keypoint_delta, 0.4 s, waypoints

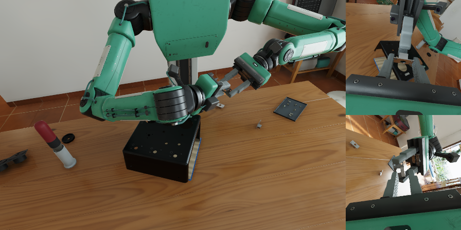R 122 335 471, 72 29 63, 44 -90 -8, 22. L 141 348 494, -84 30 -45, -54 -35 77, 39. Camera 624, -5 67 74, 100 8 0

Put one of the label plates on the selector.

R511504509 L500500500505503492494496508
